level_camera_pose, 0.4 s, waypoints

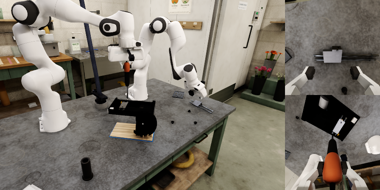R -86 246 961, 0 100 0, -93 0 -36, 34. L 448 553 1252, 41 87 26, 52 0 -85, 74. Camera 649, 1 41 91, 100 -2 0
R478562490500600500407500464034 L612638563541587526552500415074

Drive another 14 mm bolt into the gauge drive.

R478564490500600500407500464000 L612638563542587525552500415074
